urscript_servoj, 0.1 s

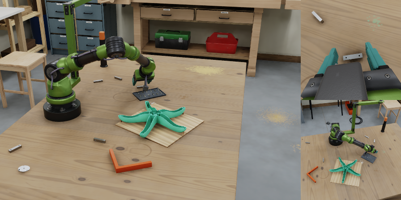R joints 8 63 59 104 -16 38 -95, 273 376 33, -36 63 -69, 86 50 0, 70. Camera 788 -1380 809, -23 87 -44, 97 25 -1
servoj([0.1439, 1.0922, 1.0296, 1.8093, -0.2772, 0.6565, -1.6618])
rq_move(66)

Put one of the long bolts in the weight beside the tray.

servoj([0.0428, 0.9630, 0.9555, 1.8050, -0.2997, 0.6721, -1.5595])
